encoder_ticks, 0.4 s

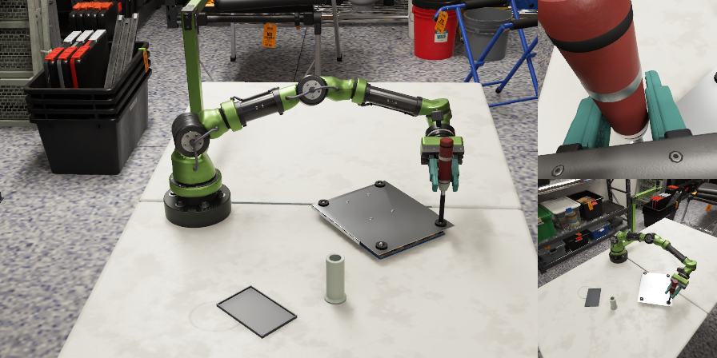R joints -18 70 -26 39 -70 99 -107, 602 -103 146, 4 -90 -44, -100 -4 0, 34. Camera 422 -1718 1019, -12 87 -47, 99 11 -4
1848,2842,1748,2496,1248,3169,832,34

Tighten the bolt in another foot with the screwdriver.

1853,2843,1749,2496,1251,3165,832,0
